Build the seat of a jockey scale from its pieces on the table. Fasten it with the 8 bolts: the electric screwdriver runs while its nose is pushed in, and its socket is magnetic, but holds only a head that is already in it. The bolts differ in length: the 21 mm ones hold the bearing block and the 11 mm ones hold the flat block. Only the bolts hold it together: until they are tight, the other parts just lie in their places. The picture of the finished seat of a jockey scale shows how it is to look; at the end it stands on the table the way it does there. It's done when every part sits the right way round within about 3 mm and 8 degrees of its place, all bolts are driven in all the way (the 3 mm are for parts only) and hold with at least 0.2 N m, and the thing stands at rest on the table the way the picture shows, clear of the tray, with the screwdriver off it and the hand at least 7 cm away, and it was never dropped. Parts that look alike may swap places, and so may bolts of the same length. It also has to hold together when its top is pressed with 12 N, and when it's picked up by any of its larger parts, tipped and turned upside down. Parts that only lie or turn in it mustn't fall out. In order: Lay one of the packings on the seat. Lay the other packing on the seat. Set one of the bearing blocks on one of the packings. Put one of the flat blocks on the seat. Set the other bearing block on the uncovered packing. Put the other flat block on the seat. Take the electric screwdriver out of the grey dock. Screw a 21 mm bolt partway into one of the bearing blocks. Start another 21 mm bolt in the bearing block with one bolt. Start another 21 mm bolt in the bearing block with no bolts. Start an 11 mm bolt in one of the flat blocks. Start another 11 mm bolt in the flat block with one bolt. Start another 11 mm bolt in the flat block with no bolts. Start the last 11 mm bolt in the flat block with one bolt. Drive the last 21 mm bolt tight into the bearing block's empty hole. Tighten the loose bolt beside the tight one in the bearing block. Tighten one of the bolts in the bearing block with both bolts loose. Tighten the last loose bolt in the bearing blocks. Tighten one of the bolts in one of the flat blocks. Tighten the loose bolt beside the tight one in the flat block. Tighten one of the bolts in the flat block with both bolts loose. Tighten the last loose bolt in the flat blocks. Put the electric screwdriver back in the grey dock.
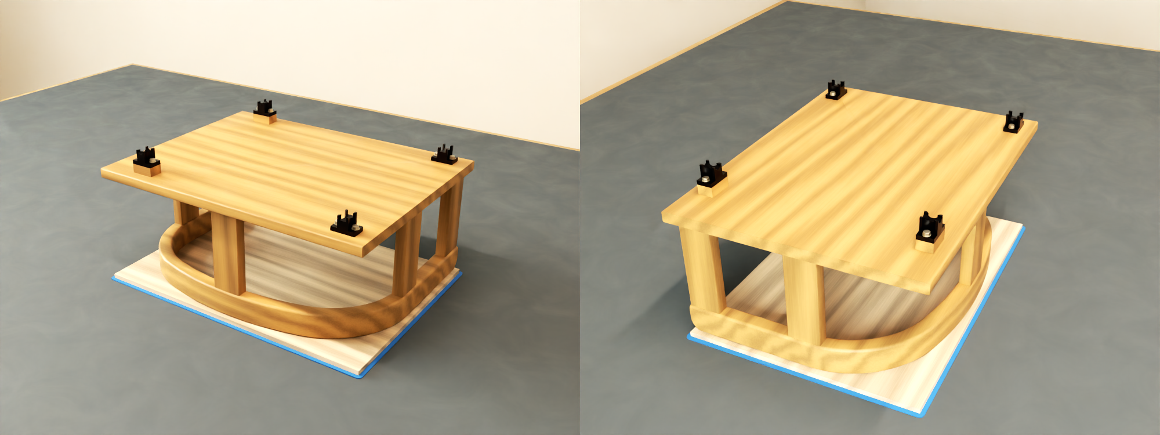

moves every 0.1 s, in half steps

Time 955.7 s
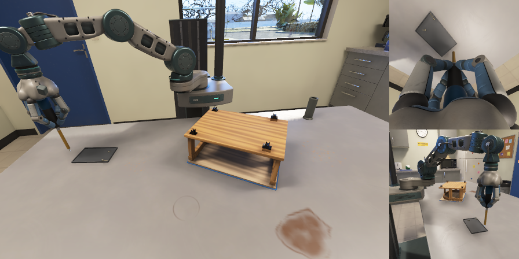C530 R368565389500600500400500495016t500483654i518500655m500518655r483500655e430494425

Ri470499479m503467475r531499478
Ri470499479m503467475r531499478
Ri470499479m503467475r531499478
Ri470499479m503467475r531499478
Ri470499479m503467475r531499478
Ri470499479m503467475r531499478
Ri470499479m503467475r531499478
Ri470499479m503467475r531499478
Ri470499479m503467475r531499478
Ri470499479m503467475r531499478
Ri470499479m503467475r531499478
Ri470499479m503467475r531499478
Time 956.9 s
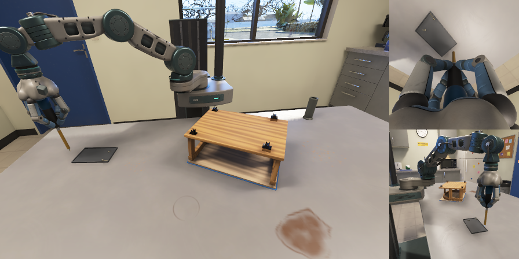C530 R368565389500600500400500495016t500483654i518500655m500518655r483500655e430494425

Ri470499479m503467475r531499478
Ri470499479m503467475r531499478
Ri470499479m503467475r531499478
Ri470499479m503467475r531499478
Ri470499479m503467475r531499478
Ri470499479m503467475r531499478
Ri470499479m503467475r531499478
Ri470499479m503467475r531499478
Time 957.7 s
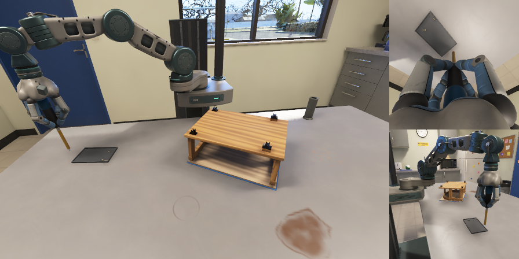C530 R368565389500600500400500495016t500483654i518500655m500518655r483500655e430494425

Ri470499479m503467475r531499478
Ri470499479m503467475r531499478
Ri470499479m503467475r531499478
Ri470499479m503467475r531499478
Ri470499479m503467475r531499478
Ri470499479m503467475r531499478
Ri470499479m503467475r531499478
Ri470499479m503467475r531499478
Ri470499479m503467475r531499478
Ri470499479m503467475r531499478
Ri470499479m503467475r531499478
Ri470499479m503467475r531499478
Ri470499479m503467475r531499478
Ri470499479m503467475r531499478
Ri470499479m503467475r531499478
Ri470499479m503467475r531499478
Ri470499479m503467475r531499478
Ri470499479m503467475r531499478
Ri470499479m503467475r531499478
Ri470499479m503467475r531499478
Ri470499479m503467475r531499478
Ri470499479m503467475r531499478
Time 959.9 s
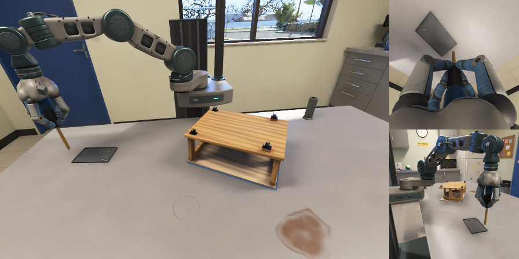C530 R368565389500600500400500495016t500483654i518500655m500518655r483500655e430494425

Ri470499479m503467475r531499478
Ri470499479m503467475r531499478
Ri470499479m503467475r531499478
Ri470499479m503467475r531499478
Ri470499479m503467475r531499478
Ri470499479m503467475r531499478
Ri470499479m503467475r531499478
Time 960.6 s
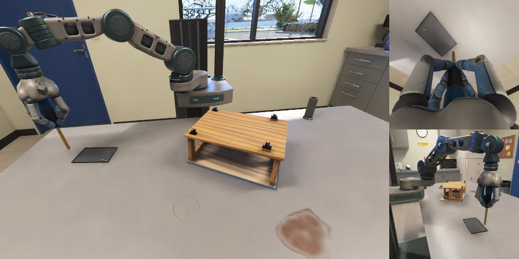C530 R368565389500600500400500495016t500483654i518500655m500518655r483500655e430494425

R502498499i470499479m503467475r531499478
R506494498i470499479m503467475r531499478
R516484498500496500500i470499479m503467475r531499478
R534466497500492500500i470499479m503467475r531499478
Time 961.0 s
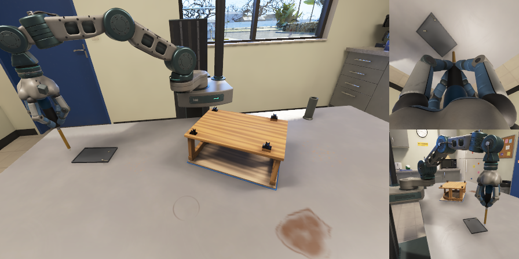C530 R370564388500600500400500493016t500483654i518500655m500518655r483500655e431493425

R555448495500490500500i470499479m503467475r531499478
R575436492500486500500i470499479m503467475r531499478
R583432492500484500500i470499479m503467475r531499478
R583432492502484499500i470499479m503467475r531499478
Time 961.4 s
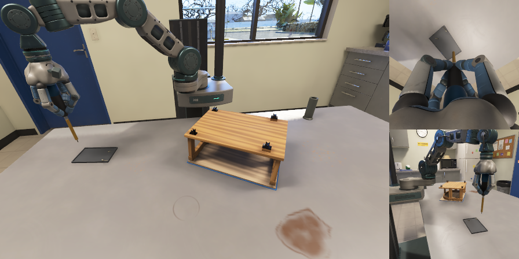C530 R384552387500600500401500484016t500483654i518500655m500518655r483500655e445482426

R581432492502482499500i470499479m503467475r531499478
R579434493502482499500i470499479m503467475r531499478
R581442494502482499500i470499479m503467475r531499478
R589460492499482498500i470499479m503467475r531499478
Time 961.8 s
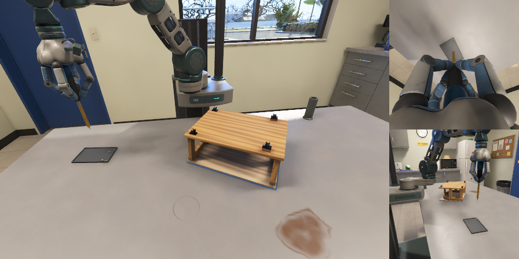C530 R402538385499600500404499470016t500483654i518500655m500518655r483500655e460473428

R599476492499480498500i470499479m503467475r531499478
R603486491502480499500i470499479m503467475r531499478
R605492488502480499500i470499479m503467475r531499478
R602496487502478499500i470499479m503467475r531499478
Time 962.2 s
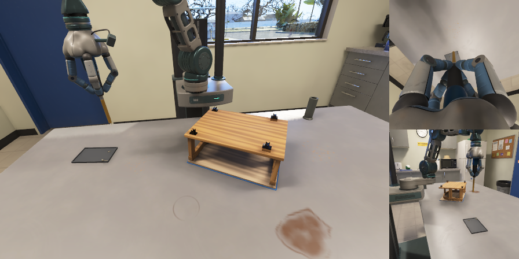C530 R424535383499600500410499456016t500483654i518500655m500518655r483500655e477467432

R603498491500478500500i470499479m503467475r531499478
R607496490499478498500i470499479m503467475r531499478e572492520
R608496491501478498500i470499479m503467475r531499478
R608498493502478499500i470499479m503467475r531499478
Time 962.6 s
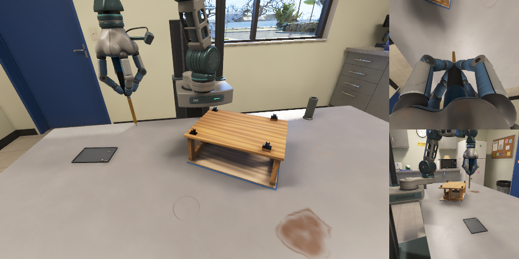C530 R447535380500600500419500442016t500483654i518500655m500518655r483500655e492465436

R606498492500478500500i470499479m503467475r531499478
R605498490500478500500i470499479m503467475r531499478
R604498486502478499500i470499479m503467475r531499478
R604500486501478498500i470499479m503467475r531499478
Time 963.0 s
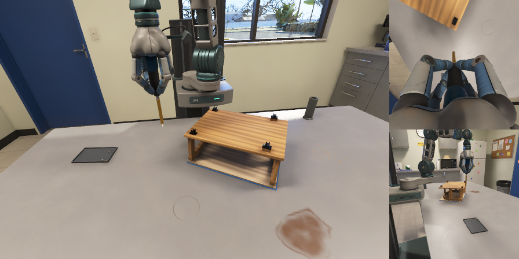C530 R470535378499600500429499429016t500483654i517500655m500518655r483500655e504463441

R599500490499480498500i470499479m503467475r531499478
R579504493500484500500i470499479m503467475r531499478
R552506494500490500500i470499479m503467475r531499478
R524508498499494498500i470499479m503467475r531499478
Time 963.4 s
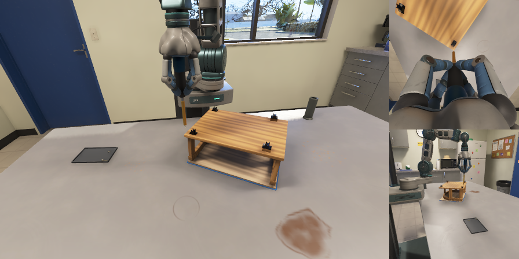C530 R487536376499600500438500421016t500483654i518500655m500518655r483500655e511463443

R506504500i470499479m503467475r531499478
Ri470499479m503467475r531499478
R500498500i470499479m503467475r531499478
Ri470499479m503467475r531499478
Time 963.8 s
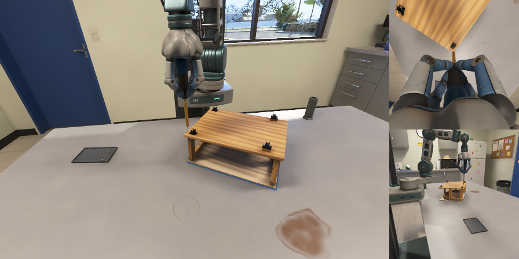C530 R488537376500600500439500420016t500483654i517500655m500518655r483500655e511463444

Ri470499479m503467475r531499478
Ri470499479m503467475r531499478
Ri470499479m503467475r531499478
Ri470499479m503467475r531499478
Ri470499479m503467475r531499478
Ri470499479m503467475r531499478
Ri470499479m503467475r531499478
Ri470499479m503467475r531499478
Ri470499479m503467475r531499478
Ri470499479m503467475r531499478
Ri470499479m503467475r531499478
Ri470499479m503467475r531499478
Ri470499479m503467475r531499478
Ri470499479m503467475r531499478
Ri470499479m503467474r531499478
Ri470499479m503467474r531499478
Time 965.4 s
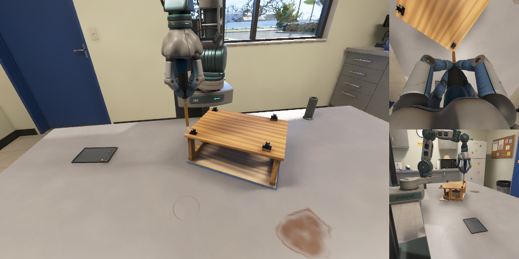C530 R488537376500600500439500420016t500483654i517500655m500518655r483500655e511463444

Ri470499479m503467474r531499478
Ri470499479m503467475r531499478
Rt501518489i470499479m503467475r531499478
Rt501518489i470499479m503467474r531499478
Ri470499479m503467474r531499478
Ri470499479m503467475r531499478
Ri470499479m503467475r531499478
Ri470499479m503467475r531499478
Ri470499479m503467475r531499478
Ri470499479m503467475r531499478
Ri470499479m503467475r531499478
Ri470499479m503467475r531499478
Ri470499479m503467475r531499478
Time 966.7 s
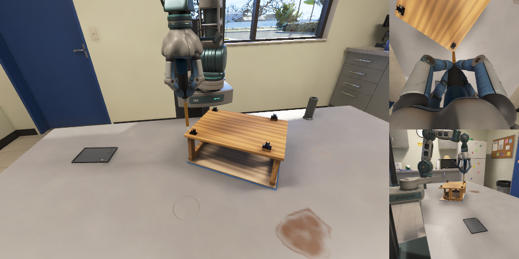C530 R488537376500600500439500420016t500483654i517500655m500518655r483500655e511463444

Ri470499479m503467475r531499478
Ri470499479m503467474r531499478
Ri470499479m503467474r531499478
Ri470499479m503467475r531499478
Ri470499479m503467475r531499478
Ri470499479m503467475r531499478
Ri470499479m503467474r531499478
Ri470499479m503467474r531499478
Ri470499479m503467474r531499478
Ri470499479m503467475r531499478
Ri470499479m503467475r531499478
